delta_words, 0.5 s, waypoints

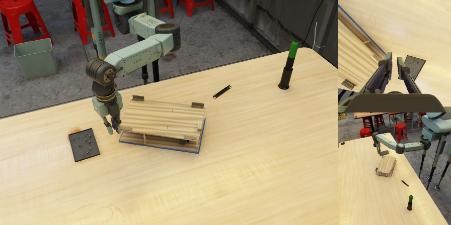R -220 824 808, 0 100 0, -79 1 -61, 12. Base. Camera 1713, -2 68 73, 100 3 0

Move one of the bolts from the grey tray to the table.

R left 122 down 8 near 1 cw 18
